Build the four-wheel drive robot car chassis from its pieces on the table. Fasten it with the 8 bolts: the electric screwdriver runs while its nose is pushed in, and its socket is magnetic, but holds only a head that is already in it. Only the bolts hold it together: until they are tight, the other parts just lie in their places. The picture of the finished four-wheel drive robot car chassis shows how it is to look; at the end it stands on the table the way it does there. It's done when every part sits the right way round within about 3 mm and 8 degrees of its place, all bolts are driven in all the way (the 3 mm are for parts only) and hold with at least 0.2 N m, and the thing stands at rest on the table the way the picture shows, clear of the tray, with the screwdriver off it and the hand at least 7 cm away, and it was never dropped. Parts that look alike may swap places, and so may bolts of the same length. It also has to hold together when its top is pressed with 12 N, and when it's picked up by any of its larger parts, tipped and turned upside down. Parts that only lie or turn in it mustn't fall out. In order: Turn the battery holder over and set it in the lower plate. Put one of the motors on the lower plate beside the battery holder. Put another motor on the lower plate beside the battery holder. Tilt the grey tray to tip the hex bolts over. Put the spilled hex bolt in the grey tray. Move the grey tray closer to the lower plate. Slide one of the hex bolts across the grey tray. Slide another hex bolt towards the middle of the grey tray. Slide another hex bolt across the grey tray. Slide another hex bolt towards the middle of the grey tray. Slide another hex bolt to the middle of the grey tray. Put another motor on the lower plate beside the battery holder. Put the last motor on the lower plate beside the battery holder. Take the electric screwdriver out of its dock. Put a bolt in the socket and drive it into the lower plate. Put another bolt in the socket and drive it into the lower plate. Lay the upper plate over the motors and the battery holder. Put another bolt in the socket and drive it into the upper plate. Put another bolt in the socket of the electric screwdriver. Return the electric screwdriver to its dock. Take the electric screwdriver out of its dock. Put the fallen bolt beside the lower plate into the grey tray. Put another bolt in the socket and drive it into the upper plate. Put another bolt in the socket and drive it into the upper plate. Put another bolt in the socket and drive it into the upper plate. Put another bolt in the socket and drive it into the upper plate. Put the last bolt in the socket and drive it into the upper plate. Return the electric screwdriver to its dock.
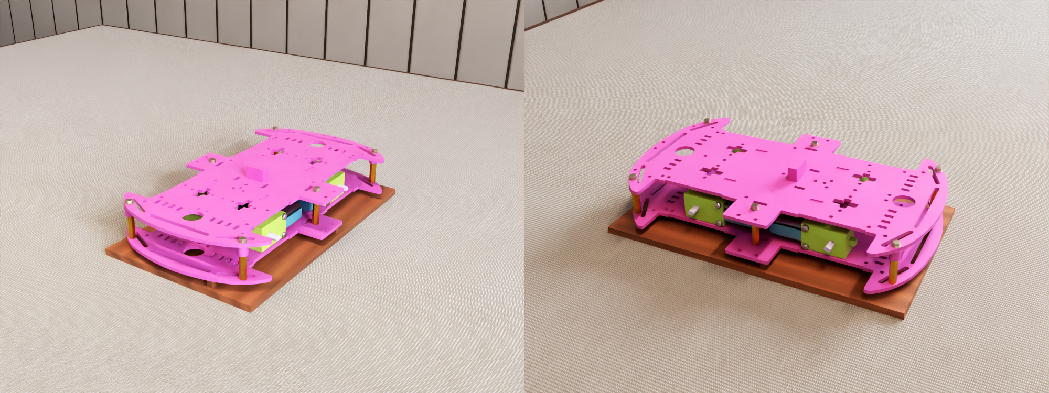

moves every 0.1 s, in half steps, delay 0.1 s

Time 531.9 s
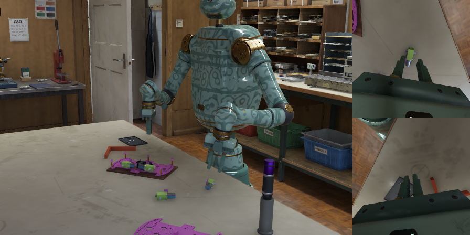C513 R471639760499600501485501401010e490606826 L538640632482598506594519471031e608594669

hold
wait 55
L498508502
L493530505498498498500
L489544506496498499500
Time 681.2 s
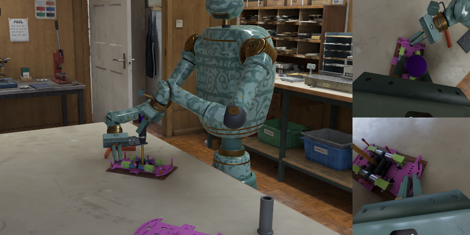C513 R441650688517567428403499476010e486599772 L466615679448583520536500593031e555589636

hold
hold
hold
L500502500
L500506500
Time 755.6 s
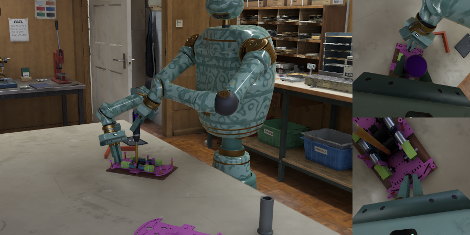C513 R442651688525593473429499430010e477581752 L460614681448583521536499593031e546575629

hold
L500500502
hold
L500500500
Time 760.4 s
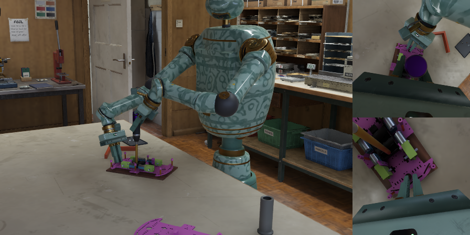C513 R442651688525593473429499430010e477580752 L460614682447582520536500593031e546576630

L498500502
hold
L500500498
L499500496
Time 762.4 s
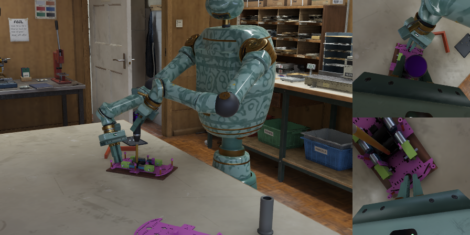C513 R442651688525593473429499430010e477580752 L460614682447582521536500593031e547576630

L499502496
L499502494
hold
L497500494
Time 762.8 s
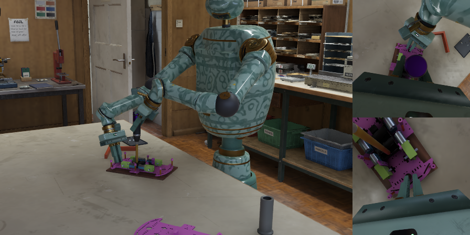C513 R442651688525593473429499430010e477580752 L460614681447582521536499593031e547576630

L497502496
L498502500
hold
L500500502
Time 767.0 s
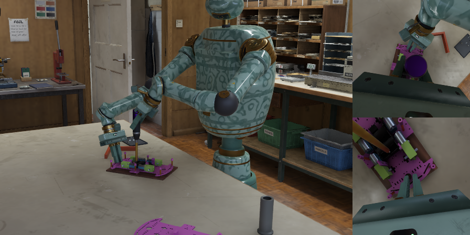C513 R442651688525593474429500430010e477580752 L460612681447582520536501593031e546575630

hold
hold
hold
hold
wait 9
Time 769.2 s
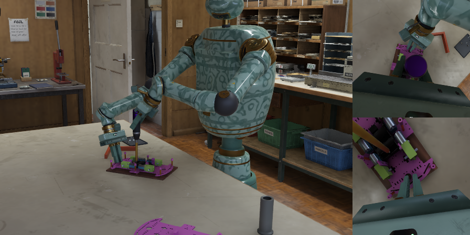C513 R442651688525593474429500430010e477580752 L460612681447582520536501593031e546575630

hold
hold
hold
hold
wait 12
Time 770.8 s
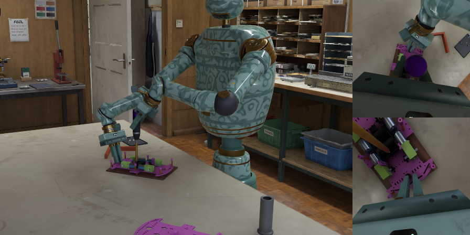C513 R442651688525593474429500430010e477580752 L460612681447582520536501593031e546575630

hold
hold
hold
hold
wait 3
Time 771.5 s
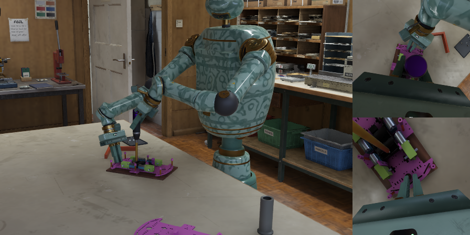C513 R442651688525593474429500430010e477580752 L460612681447582520536501593031e546575630

hold
hold
hold
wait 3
L500502498
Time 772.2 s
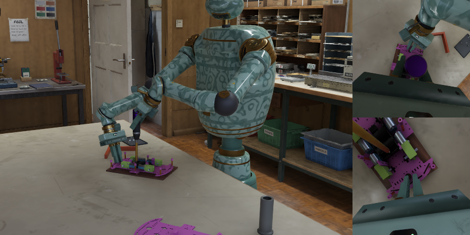C513 R442651688525593474429500430010e477580752 L460612681447582520536501593031e546575630

L498508498
L498508498
L500504500
L500502500
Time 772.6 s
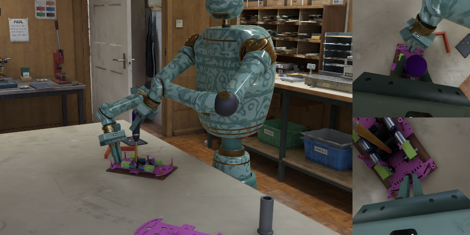C513 R442651688525593474429500430010e477580752 L459613681447582520536501593031e546576630

L500502500
hold
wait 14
L502502502
hold
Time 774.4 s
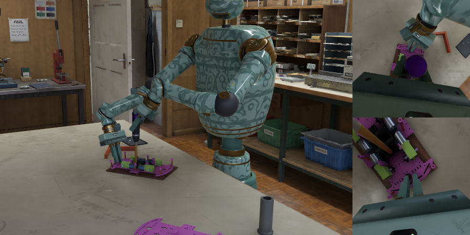C513 R442651688525593474429500430010e477580752 L459614681446582520536501593031e547576630

L502502502
L502502502
L503502504
hold
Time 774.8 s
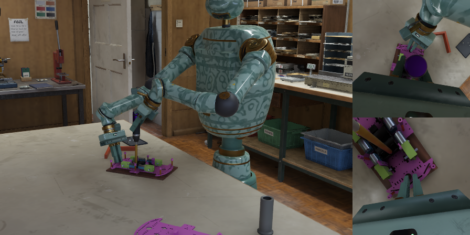C513 R442651688525593474429500430010e477580752 L460614681446582519536501593031e547576630

L503502504
hold
L501498504
hold
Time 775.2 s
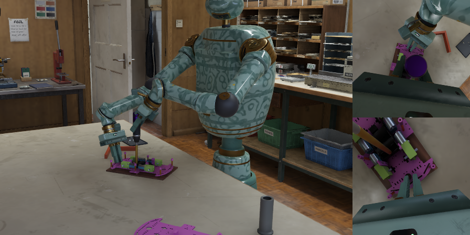C513 R442651688525593474429500430010e477580752 L460614682447582519536501593031e547577630

L502498502
L502502500
L502502498
L500502498
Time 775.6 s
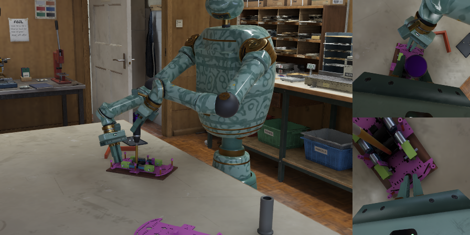C513 R442651688525593474429500430010e477580752 L460615682446582520536501593031e547577630

L500502498
L500502498
L500504498
L500504498
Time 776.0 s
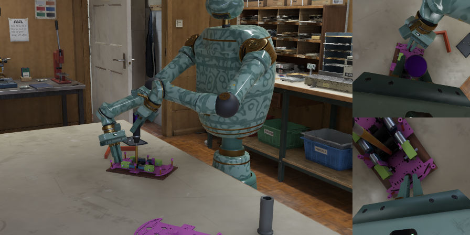C513 R442651688525593473429499430010e477580752 L460615681447582520536500593031e547577630

hold
L500502500
L500502502
hold
L501502504
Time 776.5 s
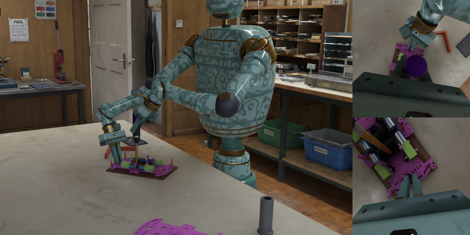C513 R442651688525593473429499430010e477580752 L460615681447582520536501593031e547577630

hold
L501502504
hold
hold
L500500500
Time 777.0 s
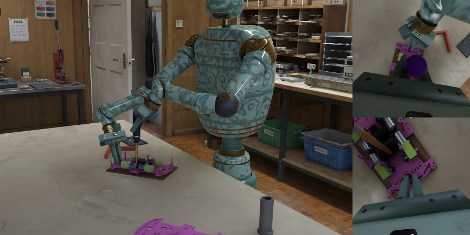C513 R442651688525593474429499430010e477580752 L460615682447582519536501593031e547577631

hold
L500502500
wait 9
L500504500
L500506500
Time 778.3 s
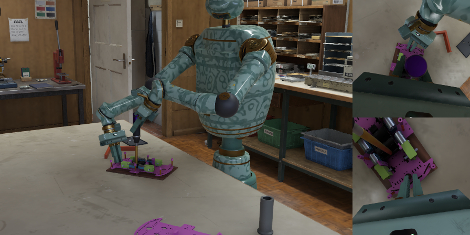C513 R442651688525593474429499430010e477580752 L460615682447582520536501593031e547577631

L500508500
L500508500
L500508500
L500508502
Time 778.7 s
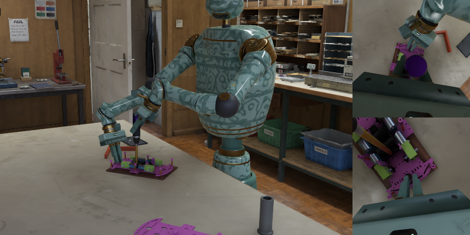C513 R442651688525593473429499430010e477580752 L460616681447582520536501593031e547577631

L500508502
L500510502
hold
L500508500
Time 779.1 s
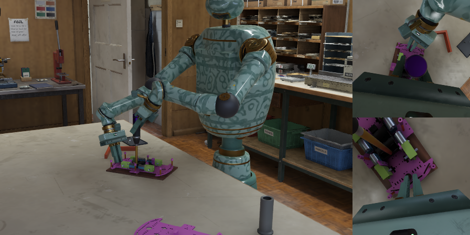C513 R442651688525593473429499430010e477580752 L460616682447582520536501593031e547578631

hold
L500510500
hold
hold
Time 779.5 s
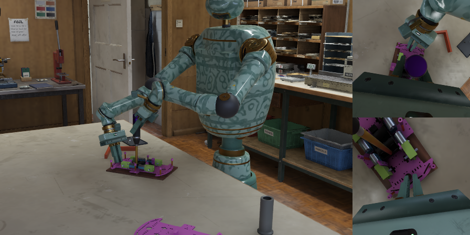C513 R442651688525593473429499430010e477580752 L460617681447582520536501593031e547578631

hold
L500510502
hold
L500510500
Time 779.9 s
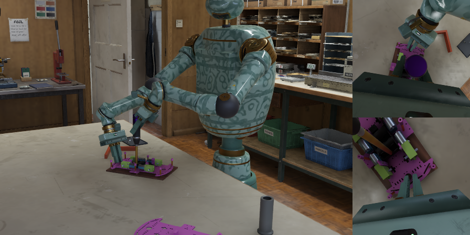C513 R442651688525593473429499430010e477580752 L460617682447582520536501593031e547578631

L500510500
hold
hold
L500510502
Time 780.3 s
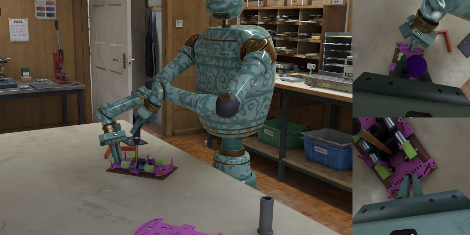C513 R442651688525593473429499430010e477580752 L460617681447582520536501593031e547578631

hold
L500510500
L500510500
hold
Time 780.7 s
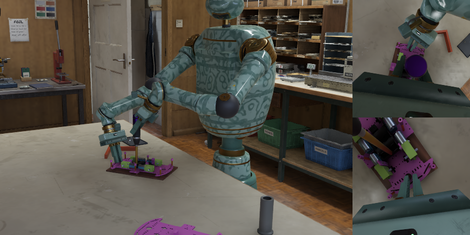C513 R442651688525593473429499430010e477580752 L460617681447582520536501593031e547578631

hold
hold
hold
Le503514510
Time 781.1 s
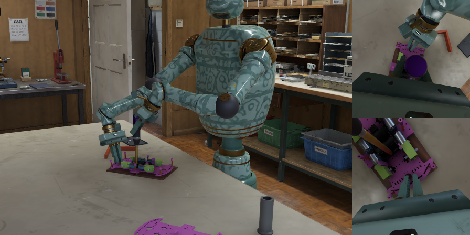C513 R442651688525593473429499430010e477580752 L460617681447582520536501593031e547578631

hold
hold
hold
L500510500
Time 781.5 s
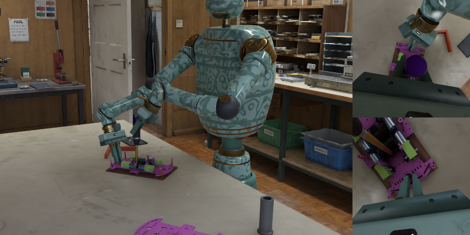C513 R442651688525593473429499430010e477580752 L460617681447582519535501594031e548579632

hold
hold
hold
L500512500
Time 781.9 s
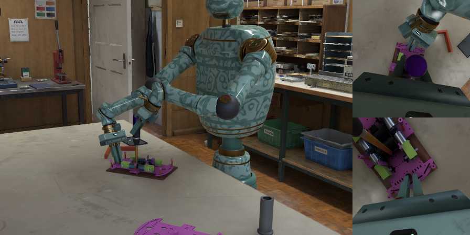C513 R442651688525593474429499430010e477580752 L460617681447582520536501593031e548579632

hold
hold
L500510500
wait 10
L502508500
L502506500
L502502500
L502498502
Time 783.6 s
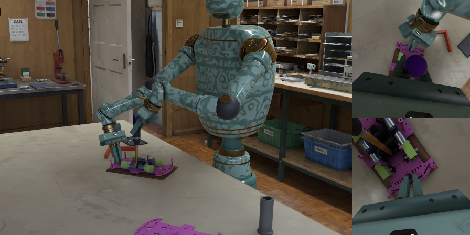C513 R442651688525593474429500430010e477580752 L460617681446582520536501593031e548579632

L502496502
L500494500
L500486500
L502478500
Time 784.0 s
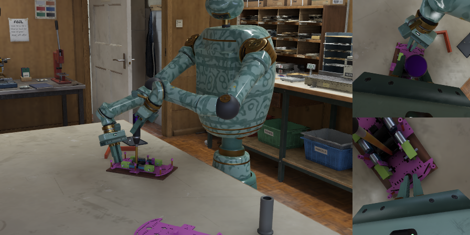C513 R442651688526593474429500430011e477580752 L460615682447582520536501593031e548579631

L502474500
L502478500
L500478500
L500480502
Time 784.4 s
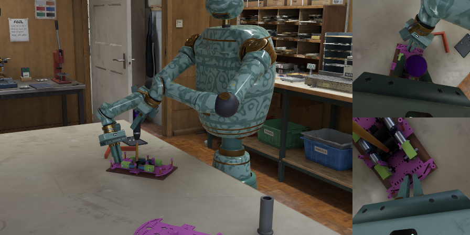C513 R442651688526593474429500430010e477580752 L460611681447582520536501593031e547576630

hold
hold
hold
L500498500
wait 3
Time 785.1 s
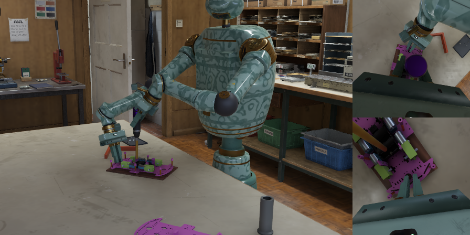C513 R442651688526593474429500430010e477580752 L460609682447582520536501593031e546576630

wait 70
R502498502498498500500 L500492500
R499476504 L500470498
R492458515501490504500 L505448491500498500500
R479460546503470510500 L517440467500492500500
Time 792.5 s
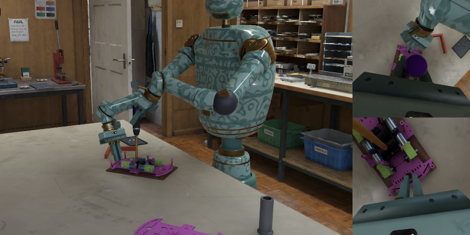C513 R441646690525593474431498427010e476583755 L460604681447582520535500594031e545573628

R466470568504452516500 L530446443500488500500
R455476578503444518500 L537462426500484500500
R452478582503442518500 L542476415500482500500
R450478583505442517500 L545484412500480498500
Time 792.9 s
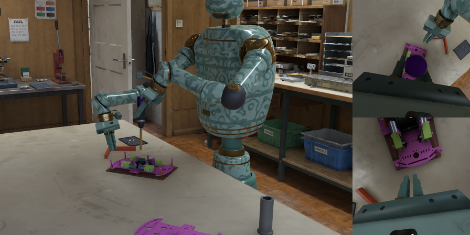C513 R432640706521597485466493406010e472583764 L468595665445582513524500597031e555567619

R448480583505440519500 L545486412500480498500
R448478581505440519500 L543482412500480500500
R450478581505442519500 L543482412500480500500
R450478581503442518500 L543482410500480500500
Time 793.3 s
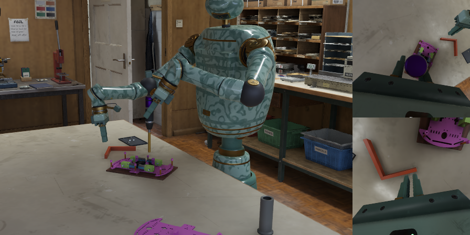C513 R418635727508600497518495402010e468583774 L478591644444583504507500600031e570562612

R456480571504448516500 L543480412500482500500
R468484553504460514500 L545480412500480498500
R481492531502474510500 L544480414500480498500
R490496516 L540482417498482500500
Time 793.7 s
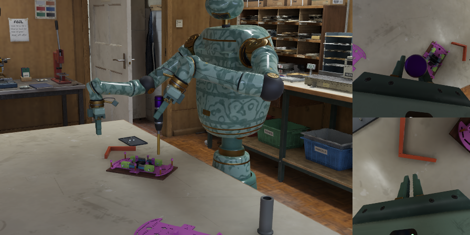C513 R412633737500600499544500410010e466583783 L488587624444583496492500600031e584555608

L537486424498484500500
L528490445500486500500
L519490465500490500500
L509494482
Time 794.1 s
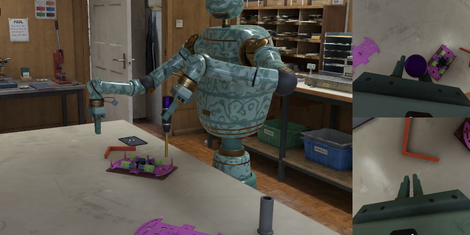C513 R412632737500600500543500410010e466583783 L493585614445583491484500599031e592551607

hold
hold
L502498502
hold
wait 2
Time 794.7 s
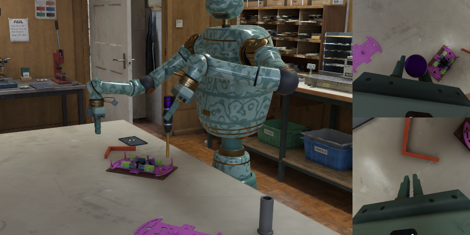C513 R412633737500600500543500410010e466583783 L493586613445583491484500599031e593551607

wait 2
B502504504
B504512510
B506520516
B509527523
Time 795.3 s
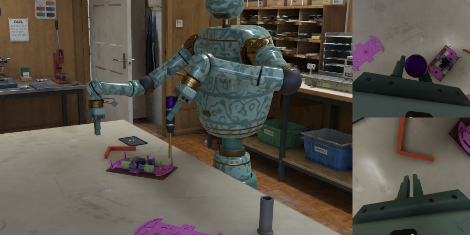C513 R413633728500600499546499411010e466583775 L498585606445583489481500598031e598551603

B512535530
B514541536
B515547541
B517554546
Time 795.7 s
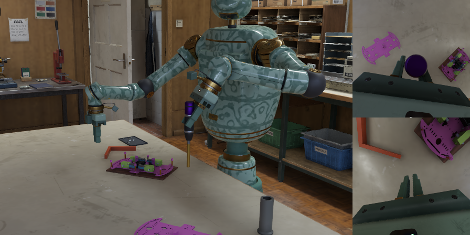C513 R421633686500600499557499418010e467583745 L520585576447583482468500595031e617551588

B518558549
B519561551
B520563554
B519564555
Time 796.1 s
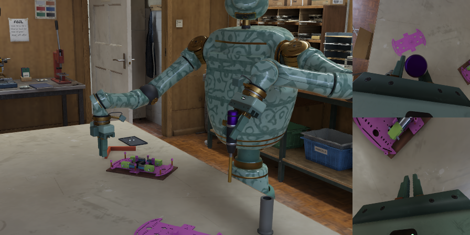C513 R439633634500600500569500428010e475583701 L555586542451583474453500588031e647551570

B519565555
B520564554
B520563554
B518559550
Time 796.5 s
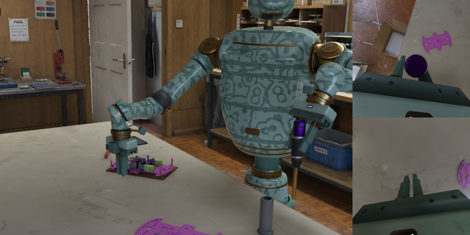C513 R466633585500600500581500441010e490582657 L596586514456583466439500579031e683551557

B517556547
B516550543
B515545538
B513539533
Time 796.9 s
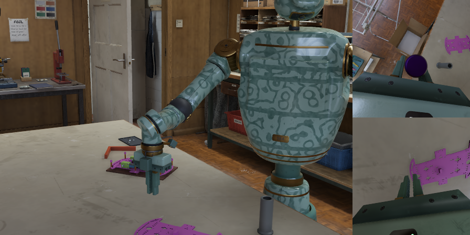C513 R492633551500600500587500451010e508582623 L631586497460583461430500571031e712551550

B510531527
B508523520
B506516514
B503508507
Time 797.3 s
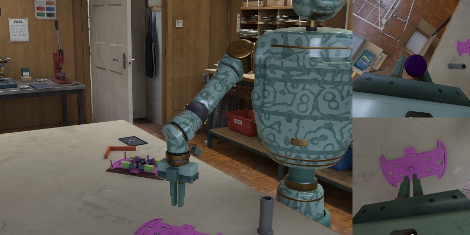C513 R505632537500600500590500456010e518582608 L646586491462583458426500567031e727551549

hold
hold
hold
hold
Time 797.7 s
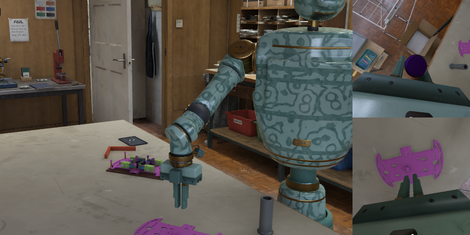C513 R505633537500600500590500456010e519583607 L646585491463583458426500567031e728551549

hold
hold
hold
hold
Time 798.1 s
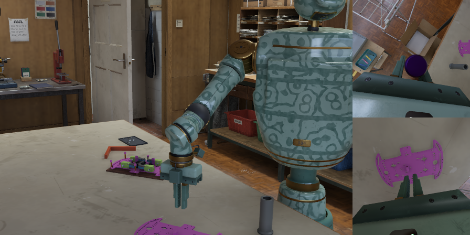C513 R505633537500600500590500456010e519583607 L646586491463583458426500567031e728551549

hold
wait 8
R498504502500500500507
R491524505
R485542506500502500505
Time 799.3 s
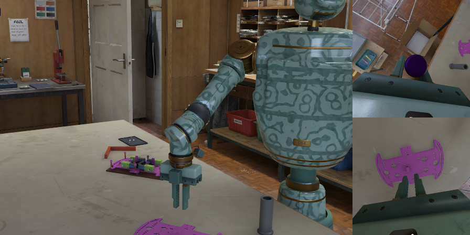C513 R504635538500600500590500456017e519583608 L646585491463583458426500567031e728551549

R485544506
R489536506
R495518505
hold
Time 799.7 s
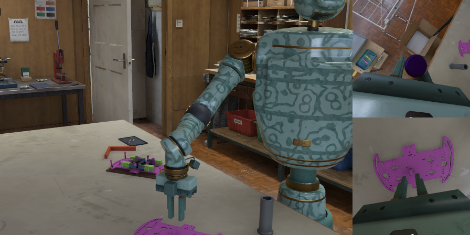C513 R502643539500600500590500456022e520583608 L646586491463583458426500567031e728551549

hold
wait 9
R500500500
hold
hold
